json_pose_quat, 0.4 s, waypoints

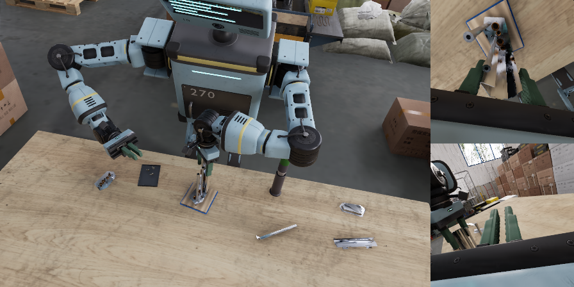R 388 -215 222, 56 81 18, 83 -54 -13, 10. L 311 9 142, 0 1 -100, -77 -63 -1, 54. Base. Camera 1119 129 1007, -73 -8 -67, -18 98 8
{"right": {"position": [0.388, -0.215, 0.222], "rotation": [0.401, -0.587, -0.259, -0.654], "gripper": 0.010}, "left": {"position": [0.311, 0.009, 0.142], "rotation": [0.005, -0.904, 0.428, 0.005], "gripper": 0.054}, "base": [0.000, 0.000, 0.000]}

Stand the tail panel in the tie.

{"left": {"position": [0.314, 0.009, 0.140], "rotation": [0.004, -0.905, 0.424, 0.009], "gripper": 0.045}}
